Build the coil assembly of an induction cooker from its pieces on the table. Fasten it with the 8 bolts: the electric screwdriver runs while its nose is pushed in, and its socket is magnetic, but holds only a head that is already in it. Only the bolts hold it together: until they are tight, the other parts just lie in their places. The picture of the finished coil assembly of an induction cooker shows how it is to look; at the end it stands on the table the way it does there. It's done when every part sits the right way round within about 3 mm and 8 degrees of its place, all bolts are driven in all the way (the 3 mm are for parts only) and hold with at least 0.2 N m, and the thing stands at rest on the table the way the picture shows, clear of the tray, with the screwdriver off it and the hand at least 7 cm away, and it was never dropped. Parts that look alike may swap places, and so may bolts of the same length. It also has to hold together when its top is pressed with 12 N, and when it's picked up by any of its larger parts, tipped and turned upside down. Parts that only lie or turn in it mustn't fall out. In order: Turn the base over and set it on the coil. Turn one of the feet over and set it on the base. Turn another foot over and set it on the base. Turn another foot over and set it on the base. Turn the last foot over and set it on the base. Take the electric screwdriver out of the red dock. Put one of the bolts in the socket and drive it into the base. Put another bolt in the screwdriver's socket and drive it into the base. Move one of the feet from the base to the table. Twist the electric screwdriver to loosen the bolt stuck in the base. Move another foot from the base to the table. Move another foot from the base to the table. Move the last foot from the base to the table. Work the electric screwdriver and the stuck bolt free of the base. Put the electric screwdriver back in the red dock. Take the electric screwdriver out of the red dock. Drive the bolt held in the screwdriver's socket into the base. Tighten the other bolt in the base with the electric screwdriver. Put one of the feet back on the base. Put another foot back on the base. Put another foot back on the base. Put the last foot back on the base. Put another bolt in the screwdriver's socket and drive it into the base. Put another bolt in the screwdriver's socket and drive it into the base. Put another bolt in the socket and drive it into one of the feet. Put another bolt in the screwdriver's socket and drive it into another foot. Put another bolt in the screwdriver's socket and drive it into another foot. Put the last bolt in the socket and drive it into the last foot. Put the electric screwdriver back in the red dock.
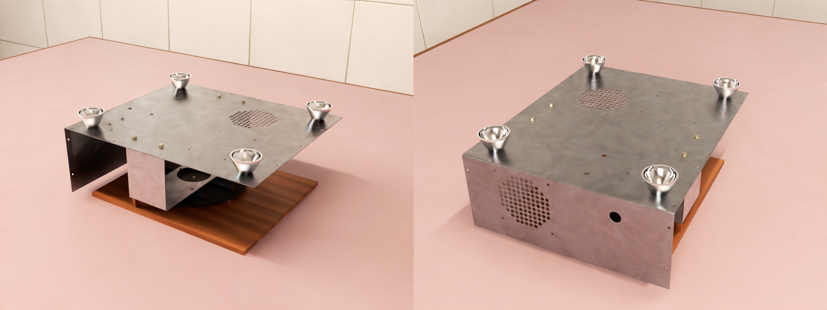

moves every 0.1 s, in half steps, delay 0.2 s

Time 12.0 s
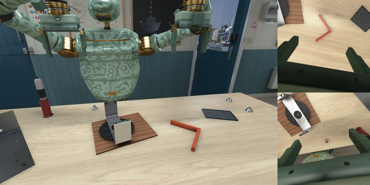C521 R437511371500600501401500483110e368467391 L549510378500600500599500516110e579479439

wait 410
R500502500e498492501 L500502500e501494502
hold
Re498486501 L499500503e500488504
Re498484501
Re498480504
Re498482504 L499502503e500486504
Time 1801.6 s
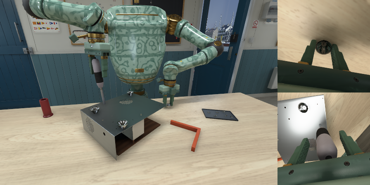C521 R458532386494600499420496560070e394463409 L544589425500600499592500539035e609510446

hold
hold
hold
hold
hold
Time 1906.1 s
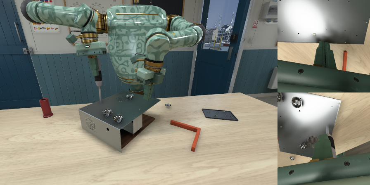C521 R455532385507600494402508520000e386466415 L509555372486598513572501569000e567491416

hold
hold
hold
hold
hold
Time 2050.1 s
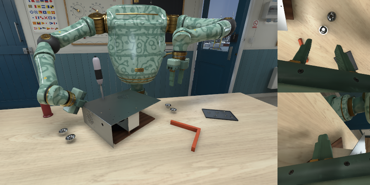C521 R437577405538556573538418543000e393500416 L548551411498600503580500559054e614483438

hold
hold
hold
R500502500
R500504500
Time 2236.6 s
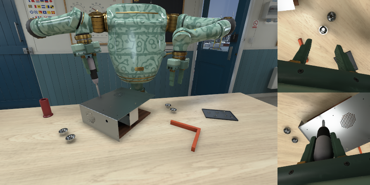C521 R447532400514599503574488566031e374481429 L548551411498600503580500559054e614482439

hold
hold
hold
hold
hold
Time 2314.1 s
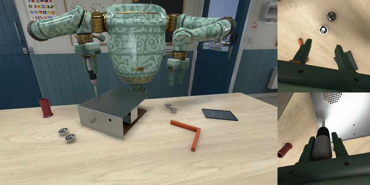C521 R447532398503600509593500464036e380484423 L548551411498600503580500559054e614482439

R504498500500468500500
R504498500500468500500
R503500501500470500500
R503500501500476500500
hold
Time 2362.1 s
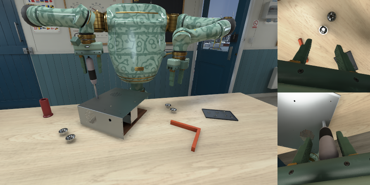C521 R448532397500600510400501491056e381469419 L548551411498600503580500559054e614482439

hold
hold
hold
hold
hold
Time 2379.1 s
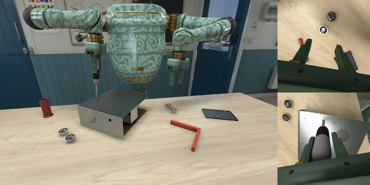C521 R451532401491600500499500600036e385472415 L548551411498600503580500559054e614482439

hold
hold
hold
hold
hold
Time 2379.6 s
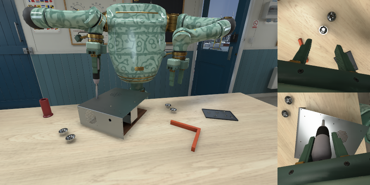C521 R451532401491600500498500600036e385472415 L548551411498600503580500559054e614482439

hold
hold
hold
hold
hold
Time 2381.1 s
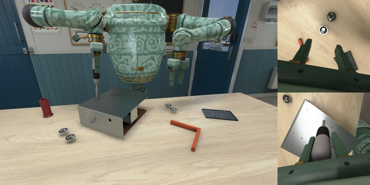C521 R451532402491600495455500589036e385470416 L548551411498600503580500559054e614482439

hold
hold
hold
hold
hold
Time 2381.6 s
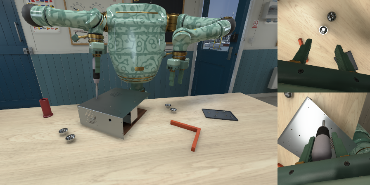C521 R451532402492600495452500588036e384470416 L548551411498600503580500559054e614482439

hold
hold
hold
hold
hold
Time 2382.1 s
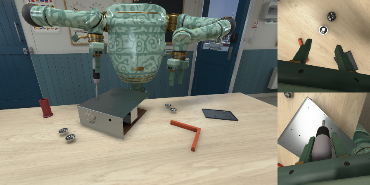C521 R451532402492600495452500588036e385470416 L548551411498600503580500559054e614482439

R500498500500498500500
R499498503502486499500
R500498504502474499500
R499498503500468500500
R498500504500468500500
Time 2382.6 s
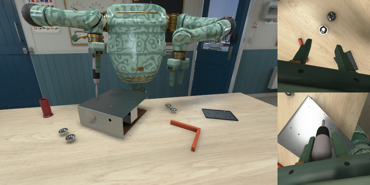C521 R451532403493600495443500582036e384469417 L548551411498600503580500559054e614482439

R498500504500468500500
R495500503500468500500
R497500502500470500500
R497500502500472500500
R499498503500482500500
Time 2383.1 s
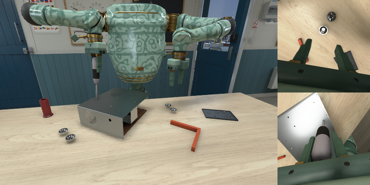C521 R450532403494600493421500561036e382468418 L548551411498600503580500559054e614482439

R499498503
hold
R500500500
hold
hold
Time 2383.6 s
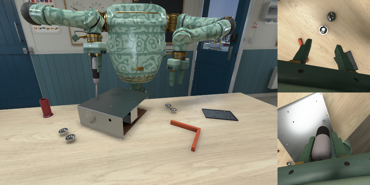C521 R450532403495600493416500554036e382467419 L548551411498600503580500559054e614482439

hold
hold
hold
hold
hold
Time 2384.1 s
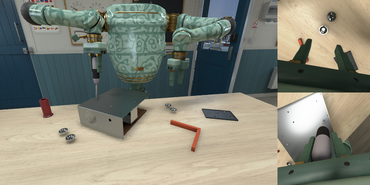C521 R450532403495600493416500554036e382468419 L548551411498600503580500559054e614482439

R498498501500492500500
R497498502500480500500
R498500504498472501500
R498500504498470501500
R497500502500470500500
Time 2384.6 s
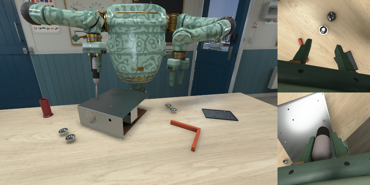C521 R449532404496600491408500540036e381467420 L548551411498600503580500559054e614482439

R497500502502468499500
R495498503500468500500
R496498505500468500500
R498500504500476500500
R498500501500490500500
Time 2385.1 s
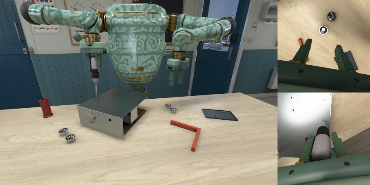C521 R448532404499600491401500513036e379466422 L548551411498600503580500559054e614482439

hold
hold
hold
hold
hold
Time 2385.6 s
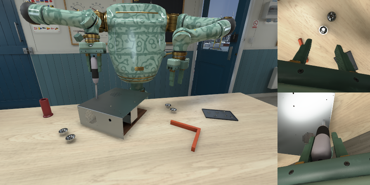C521 R448532404499600491400500509036e378466423 L548551411498600503580500559054e614482439

hold
hold
hold
hold
R500498500500496500500
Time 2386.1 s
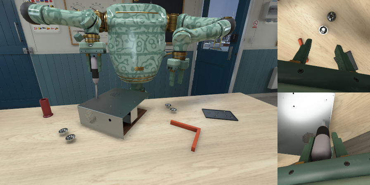C521 R448532404499600491400500509036e378466423 L548551411498600503580500559054e614482439

R498498501500484500500
R496498500500474500500
R496498500500470500500
R496500500500468500500
R497500502500468500500
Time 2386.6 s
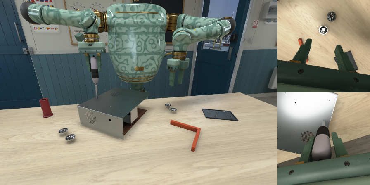C521 R448532404501600491400500492036e377466424 L548551411498600503580500559054e614482439

R498498501500468500500
R497498499500468500500
R497500499500472500500
R498500501500484500500
R498500501
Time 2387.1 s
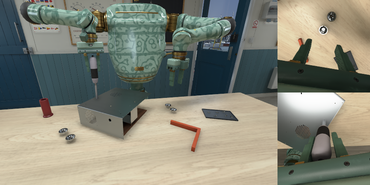C521 R447532404504600492407500463036e376465426 L548551411498600503580500559054e614482439

hold
hold
hold
hold
hold
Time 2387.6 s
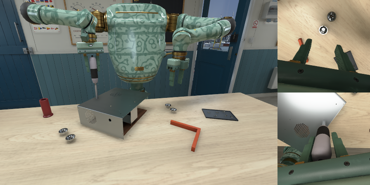C521 R447532404504600492408500461036e375465426 L548551411498600503580500559054e614482439

hold
hold
hold
R500500500500500500520
hold
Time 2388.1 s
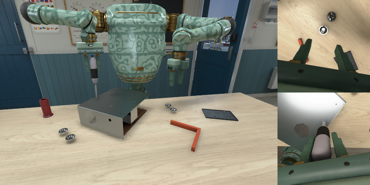C521 R447532404504600492408500461036e375465426 L548551411498600503580500559054e614482439

hold
hold
hold
hold
hold
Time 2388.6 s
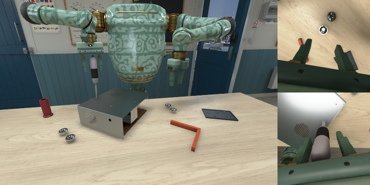C521 R447532404504600492408500461056e376465426 L548551411498600503580500559054e614482439

hold
hold
hold
hold
hold
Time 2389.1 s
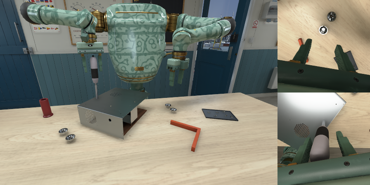C521 R447532404504600492408500461056e376465426 L548551411498600503580500559054e614482439

hold
hold
hold
hold
hold
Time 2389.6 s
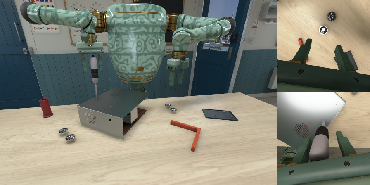C521 R447532404504600492408500461056e376465426 L548551411498600503580500559054e614482439

hold
hold
hold
hold
hold
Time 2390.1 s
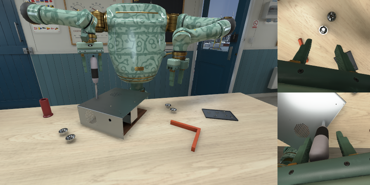C521 R447532404504600492408500461056e376465426 L548551411498600503580500559054e614482439

hold
hold
hold
hold
hold
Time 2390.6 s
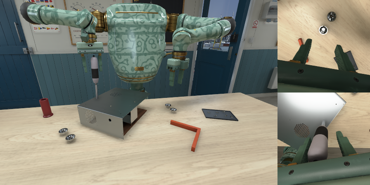C521 R447532404504600492408500461056e376465426 L548551411498600503580500559054e614482439

hold
hold
hold
hold
hold
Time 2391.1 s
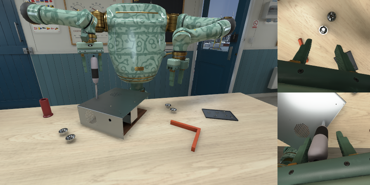C521 R447532404504600492408500461056e376465426 L548551411498600503580500559054e614482439

hold
hold
hold
hold
hold
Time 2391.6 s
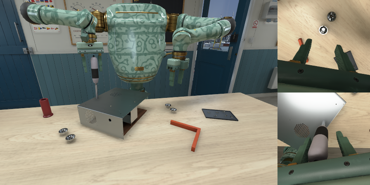C521 R447532404504600492408500461056e376465426 L548551411498600503580500559054e614482439

hold
hold
hold
hold
hold
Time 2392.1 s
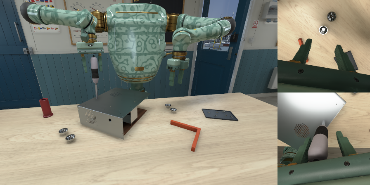C521 R447532404504600492408500461056e376465426 L548551411498600503580500559054e614482439

hold
hold
hold
hold
hold
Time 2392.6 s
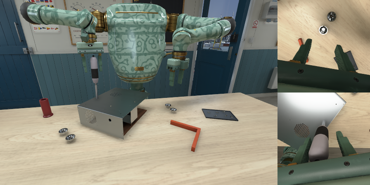C521 R447532404504600492408500461056e376465426 L548551411498600503580500559054e614482439

hold
hold
hold
hold
hold
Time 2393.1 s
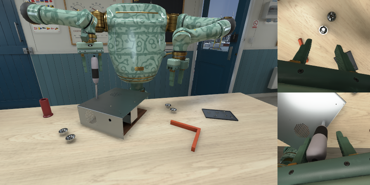C521 R447532404504600492408500461056e376465426 L548551411498600503580500559054e614482439

hold
hold
hold
hold
hold
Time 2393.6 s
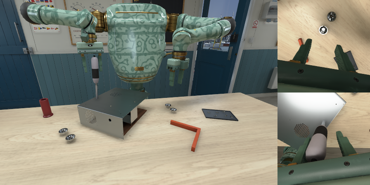C521 R447532404504600492408500461056e376465426 L548551411498600503580500559054e614482439

hold
hold
hold
hold
hold
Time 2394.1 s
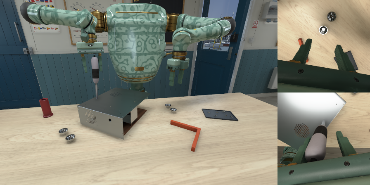C521 R447532404504600492408500461056e376465426 L548551411498600503580500559054e614482439

hold
hold
hold
hold
hold
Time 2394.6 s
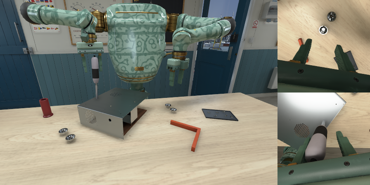C521 R447532404504600492408500461056e376465426 L548551411498600503580500559054e614482439

hold
hold
hold
hold
hold
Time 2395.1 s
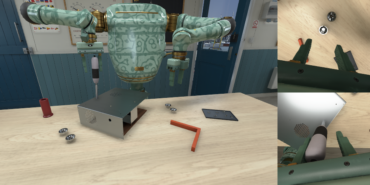C521 R447532404504600492408500461056e376465426 L548551411498600503580500559054e614482439

hold
hold
hold
hold
hold
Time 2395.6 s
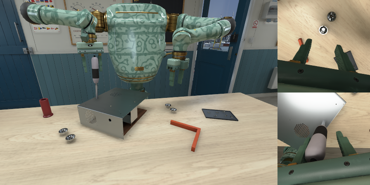C521 R447532404504600492408500461056e376465426 L548551411498600503580500559054e614482439

hold
hold
hold
hold
hold
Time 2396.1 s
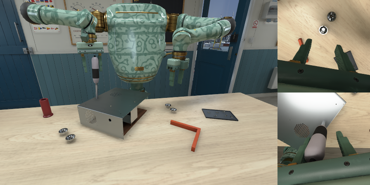C521 R447532404504600492408500461056e376465426 L548551411498600503580500559054e614482439

hold
hold
hold
hold
hold
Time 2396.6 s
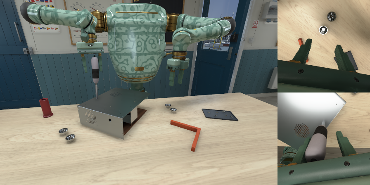C521 R447532404504600492408500461056e376465426 L548551411498600503580500559054e614482439

hold
hold
hold
hold
hold
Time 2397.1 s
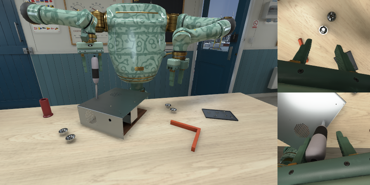C521 R447532404504600492408500461056e376465426 L548551411498600503580500559054e614482439

hold
hold
hold
hold
hold
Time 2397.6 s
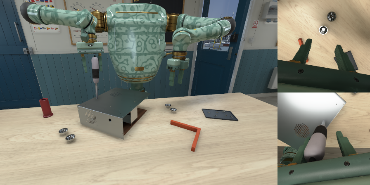C521 R447532404504600492408500461056e376465426 L548551411498600503580500559054e614482439

hold
hold
hold
hold
hold
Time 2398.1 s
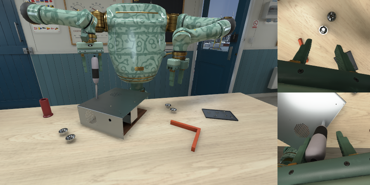C521 R447532404504600492408500461056e376465426 L548551411498600503580500559054e614482439

hold
hold
hold
hold
hold
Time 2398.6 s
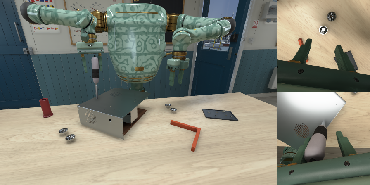C521 R447532404504600492408500461056e376465426 L548551411498600503580500559054e614482439

hold
hold
hold
hold
hold
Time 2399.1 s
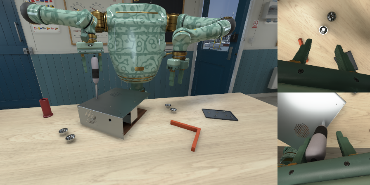C521 R447532404504600492408500461056e376465426 L548551411498600503580500559054e614482439

hold
hold
hold
R501498502500508500503
R503498501500522500503
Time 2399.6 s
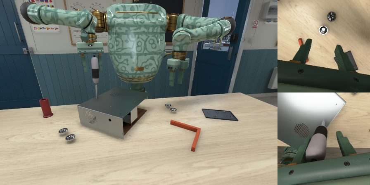C521 R447532404504600492408500461056e376465426 L548551411498600503580500559054e614482439

R504498500500532500495
R504496500500536500500
R503496501500536500500
R502498499500536500500
R502498499500536500500
